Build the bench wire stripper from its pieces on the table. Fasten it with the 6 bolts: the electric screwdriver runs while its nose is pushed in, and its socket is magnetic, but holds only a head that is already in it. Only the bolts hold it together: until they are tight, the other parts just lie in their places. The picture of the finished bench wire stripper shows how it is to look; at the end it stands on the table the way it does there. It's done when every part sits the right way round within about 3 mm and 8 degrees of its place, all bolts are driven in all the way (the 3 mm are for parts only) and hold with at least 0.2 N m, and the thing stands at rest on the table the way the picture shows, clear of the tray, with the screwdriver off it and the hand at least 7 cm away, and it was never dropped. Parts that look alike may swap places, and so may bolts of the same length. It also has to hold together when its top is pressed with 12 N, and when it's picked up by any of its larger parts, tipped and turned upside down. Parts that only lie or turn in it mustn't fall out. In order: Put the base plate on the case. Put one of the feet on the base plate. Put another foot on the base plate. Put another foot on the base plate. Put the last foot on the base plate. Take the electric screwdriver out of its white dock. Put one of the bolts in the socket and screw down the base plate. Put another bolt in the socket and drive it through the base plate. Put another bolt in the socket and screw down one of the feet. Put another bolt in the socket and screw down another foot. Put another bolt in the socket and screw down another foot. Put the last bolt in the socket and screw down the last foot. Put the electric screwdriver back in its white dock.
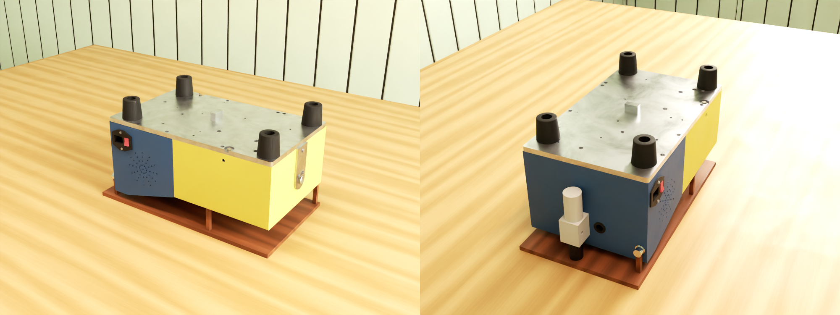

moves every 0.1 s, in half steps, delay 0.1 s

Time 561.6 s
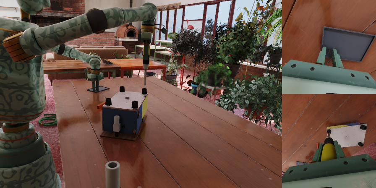C517 R508536520500600500488500401033e454494473 L421614634499600500563500578013e353540652

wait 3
L498498501
L498496501
L497492499
L499488498
L502488499499496498500
L504488498499492498500
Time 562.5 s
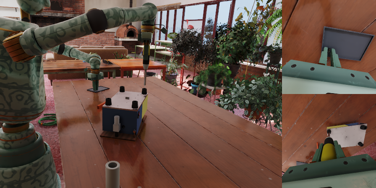C517 R508536520500600500488500401033e454494473 L421612634499600500563500578012e353539652

L504492495500486500500
L509496495500482500500
L509498495500484500500
hold
hold
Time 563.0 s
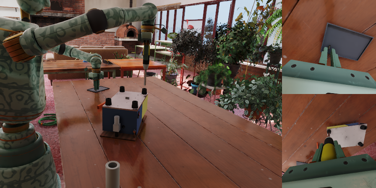C517 R508536520500600500488500401033e454494473 L423611633499600500553500585012e354539651

hold
hold
hold
hold
hold
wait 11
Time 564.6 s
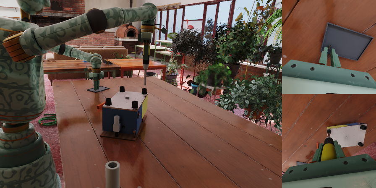C517 R508536520500600500488500401033e454494473 L423611633499600500553500585012e354539651

hold
hold
hold
hold
hold
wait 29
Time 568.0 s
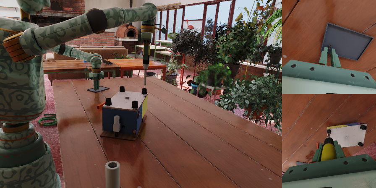C517 R508536520500600500488500401033e454494473 L423611633499600500553500585012e354539651

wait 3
L500502500
L499504498500498500500
L497506499
L497506499499498498500
L497508499
